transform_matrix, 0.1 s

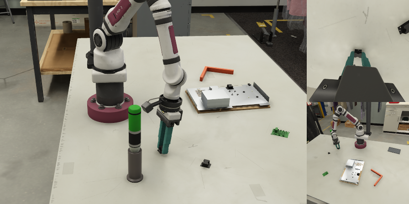R 160 -277 779, -12 -5 -99, 33 -94 0, 22. Camera 1 -1324 1496, 11 88 -47, 99 -11 2
matrix: 0.936 0.330 -0.120 0.160 0.326 -0.944 -0.047 -0.277 -0.129 0.005 -0.992 0.779; gripper: 0.022

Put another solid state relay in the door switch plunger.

matrix: 0.936 0.330 -0.121 0.161 0.327 -0.944 -0.047 -0.278 -0.129 0.005 -0.992 0.798; gripper: 0.014
